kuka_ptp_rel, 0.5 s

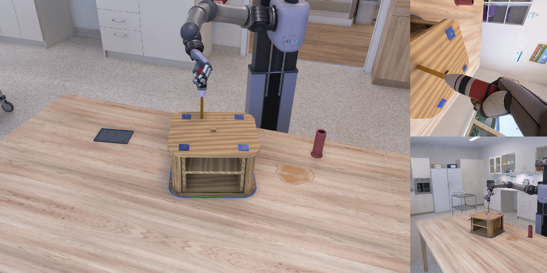R joints 134 67 39 61 -39 -38 -102, 612 -496 344, 62 -44 -66, 57 82 -1, 0, tips 15 44 99, 17 47 106, 4 36 100, -11 40 102. Torso joints 782. Base. Camera 1776 -608 912, -82 10 -56, 12 99 1

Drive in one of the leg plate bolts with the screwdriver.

PTP_REL {A1 3.96, A2 -2.46, A3 -8.64, A4 -0.11, A5 8.37, A6 1.62, A7 -4.16}
